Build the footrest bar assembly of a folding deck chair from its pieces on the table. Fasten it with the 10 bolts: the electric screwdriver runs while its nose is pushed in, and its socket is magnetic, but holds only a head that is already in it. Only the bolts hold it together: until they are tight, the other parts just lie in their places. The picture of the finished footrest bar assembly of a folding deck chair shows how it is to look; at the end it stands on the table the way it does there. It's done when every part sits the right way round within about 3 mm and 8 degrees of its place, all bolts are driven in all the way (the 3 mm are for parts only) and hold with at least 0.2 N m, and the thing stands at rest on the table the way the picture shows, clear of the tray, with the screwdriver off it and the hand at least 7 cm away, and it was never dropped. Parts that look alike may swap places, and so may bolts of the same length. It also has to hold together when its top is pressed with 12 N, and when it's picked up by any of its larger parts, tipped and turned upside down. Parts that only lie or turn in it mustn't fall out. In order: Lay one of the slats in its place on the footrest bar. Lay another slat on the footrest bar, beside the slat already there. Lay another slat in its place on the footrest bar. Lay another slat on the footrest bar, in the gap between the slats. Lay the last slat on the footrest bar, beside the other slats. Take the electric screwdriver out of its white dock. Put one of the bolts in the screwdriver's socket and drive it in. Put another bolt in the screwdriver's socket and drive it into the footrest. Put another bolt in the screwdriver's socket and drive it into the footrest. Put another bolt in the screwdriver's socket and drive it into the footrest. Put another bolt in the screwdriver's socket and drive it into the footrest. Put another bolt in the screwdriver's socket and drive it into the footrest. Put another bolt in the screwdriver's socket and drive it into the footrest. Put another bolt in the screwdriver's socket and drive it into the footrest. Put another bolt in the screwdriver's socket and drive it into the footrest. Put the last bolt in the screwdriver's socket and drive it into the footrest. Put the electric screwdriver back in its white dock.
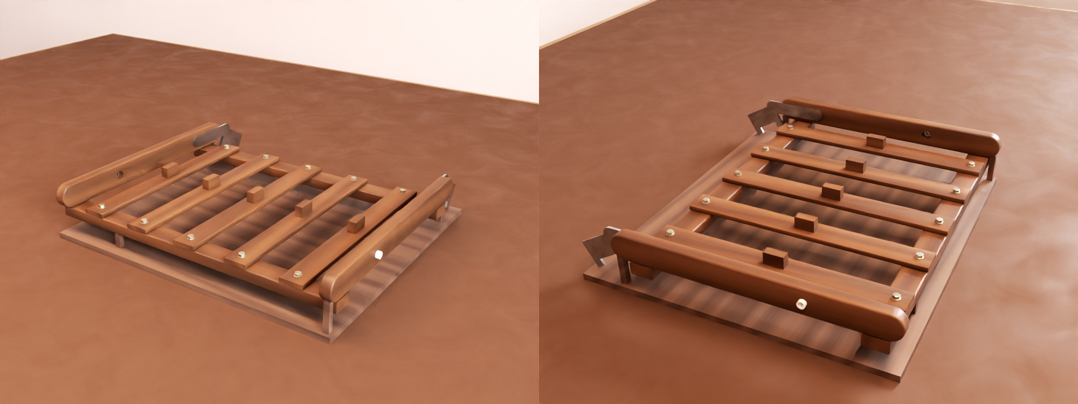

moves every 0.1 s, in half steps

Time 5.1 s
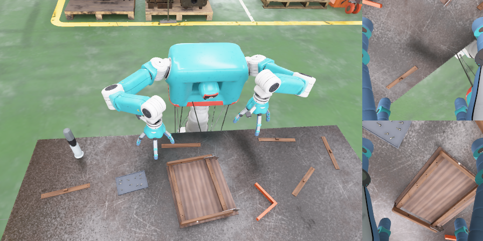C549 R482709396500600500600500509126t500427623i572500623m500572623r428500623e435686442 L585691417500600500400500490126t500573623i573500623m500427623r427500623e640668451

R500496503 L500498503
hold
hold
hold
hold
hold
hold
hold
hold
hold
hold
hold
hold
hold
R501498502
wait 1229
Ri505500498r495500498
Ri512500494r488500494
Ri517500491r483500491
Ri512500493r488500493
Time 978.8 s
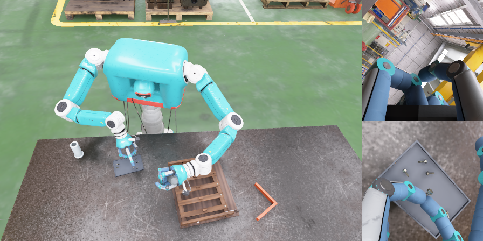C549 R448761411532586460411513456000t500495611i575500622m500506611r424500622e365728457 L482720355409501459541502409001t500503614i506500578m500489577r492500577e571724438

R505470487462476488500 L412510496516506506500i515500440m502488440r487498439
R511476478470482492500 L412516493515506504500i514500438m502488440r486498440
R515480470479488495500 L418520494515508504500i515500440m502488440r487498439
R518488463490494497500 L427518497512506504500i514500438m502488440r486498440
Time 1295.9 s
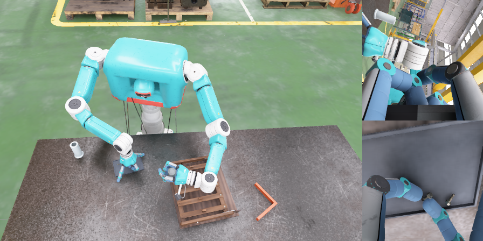C549 R448778404506600495582492443006t500490611i594500610m500510612r408500612e386713447 L487727374403499524479460411000t500500613i506500577m500490576r492500576e556728432

R495498506506500508500 Lt502500500i514498439m504488441r486496441
R495498506506500508500 Lt502499500i515498441m504488441r486496440
R494498502 Lt502499500i515498441m504488441r486496441
R499498498501500502500 Lt502499500i514498439m504488441r486496440
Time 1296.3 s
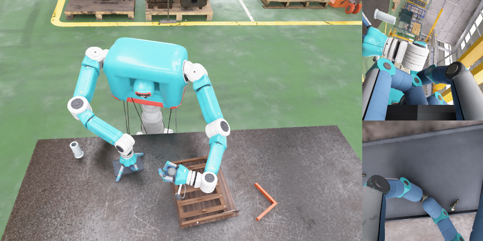C549 R446778404500600499582499443006t500490611i594500610m500510612r408500612e388713447 L487727374403498524479460411000t500499613i506500577m500490576r492500576e556728432

R500500497 Lt502499500i515498441m504488441r486496441
Rt500500499 Lt502499500i515498441m504488441r486496440
R500502500 Lt502500500i514498439m504488441r486496441
Rm500501500 Lt502500499i515498441m504488441r486496440
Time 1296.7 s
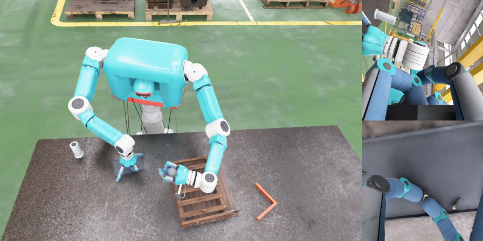C549 R447778404500600499582500443005t500490610i594500610m500509611r408500612e389713447 L487727374403499524479460411000t500499614i506500577m500490576r492500576e556728432

Rt500500501 Lt502500500i515498441m504488441r486496441
Lt502500500i514498439m504488441r486496440
Lt502500500i515498441m504488441r486496441
Lt502500500i515498441m504488441r486496440
Rm500502501 Lt502500500i514498439m504488441r486496441
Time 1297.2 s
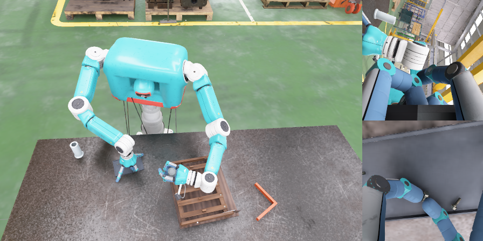C549 R446778404500600499582500443005t500491610i594500610m500509610r408500612e389713447 L487727374403499524479460411000t500500613i506500577m500490576r492500576e556728432

Rm500502502 Lt502499500i515498441m504488441r486496440
Rt500499502 Lt502499500i515498441m504488441r486496441
Lt502499499i514498439m504488441r486496440
Lt502500499i515498441m504488441r486496441
Rt500501501m500499501 Lt502500499i515498441m504488441r486496440
Rt500504501m500496501 Lt502500500i514498439m504488441r486496441
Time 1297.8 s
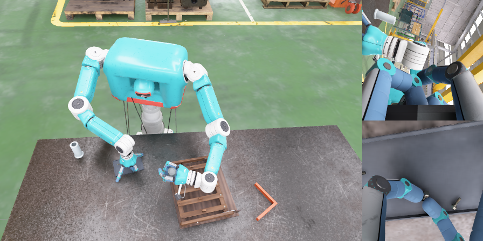C549 R446778404500600499582500443004t500492611i594500610m500509611r408500612e389713447 L487727374403499524479460411000t500500613i506500577m500490576r492500576e556728432

Lt502500500i515498441m504488441r486496441
Rt500505500m500495500 Lt502499500i515498441m504488441r486496441
Rt500501499i502500498m500498498 Lt502499500i514498439m504488441r486496441
Rt500502497i500500499m500495496r498500498 Lt502499500i515498441m504488441r486496441
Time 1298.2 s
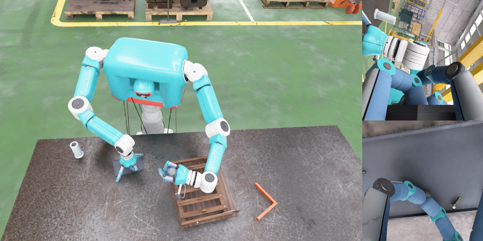C549 R446778404500600499582499443000t500495611i594500610m500506611r408500612e389713447 L487727374403498524479460411000t500499613i506500577m500490576r492500576e556728432

Ri499500501r499500499 Lt502499500i515498441m504488441r486496441
Rt500504498m500494497 Lt502499500i514498439m504488441r486496441
Rm500494497r499500499 Lt502500500i515498441m504488441r486496441
Rt500505498i499500501m500493496r499500499 Lt502500500i515498441m504488441r486496441
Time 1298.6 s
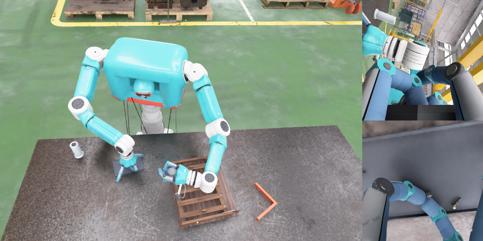C549 R446778404500600499582499443000t500495611i593500611m500506611r410500614e389713447 L487727374403498524479460411000t500499614i506500577m500490576r492500576e556728432

R500500503t500505497m500492495r499500499 Lt502500500i514498439m504488441r486496441
R501496502i498500502m500491494r499500499 Lt502500500i515498441m504488441r486496441
R502492503t500506496i497500502m500490493r499500499 Lt502500500i515498441m504488441r486496441
R502484503t500507495m500489492r499500499 Lt502500500i514498439m504488441r486496441
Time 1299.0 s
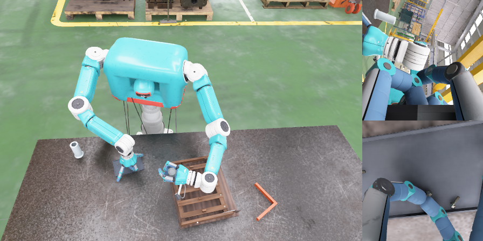C549 R447777404500600499582500443000t500495611i590500614m500506611r412500616e389712447 L487727374403498524479460411000t500500614i506500577m500490576r492500576e556728432

R500478503i498500502r499500499 Lt502500500i515498441m504488441r486496441
R500478503t500507494i496500503m500488491r499500499 Lt502500500i515498441m504488441r486496441
R501482502t500508493i495500503m500487489r499500499 Lt502500500i514498439m504488441r486496441
Ri497500502m500486489 Lt502500499i515498441m504488441r486496441
